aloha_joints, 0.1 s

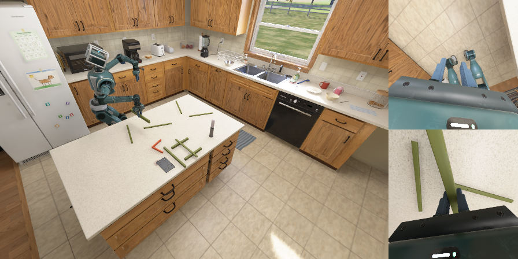R joints 80 111 -82 95 94 -88 -123, 248 -621 150, 0 0 -100, 95 31 0, 17. L joints 116 8 -97 84 116 -90 39, 429 -30 281, 0 0 -100, -57 -82 0, 34. Torso joints 332. Base. Camera -71 -2138 1183, 43 65 -63, 85 -52 4
[2.025, 0.145, -1.693, 1.465, 2.020, -1.566, 0.681, 0.31, 1.390, 1.929, -1.428, 1.667, 1.636, -1.539, -2.143, 0.16, 0.332, 0.000, 0.000, 0.000]

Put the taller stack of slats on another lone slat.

[2.017, 0.145, -1.697, 1.472, 2.012, -1.557, 0.684, 0.31, 1.453, 1.982, -1.496, 1.568, 1.619, -1.536, -2.132, 0.00, 0.338, 0.000, 0.000, 0.000]
